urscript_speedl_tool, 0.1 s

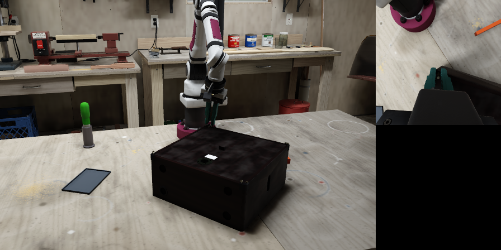R 79 397 1133, -6 95 32, 90 19 -39, 10. Camera 553, 0 34 94, 100 0 0

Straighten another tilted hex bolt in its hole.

speedl(in_tool([0.000, 0.000, 0.000, 0.00, 0.00, 0.00]), a=5)
rq_move(235)
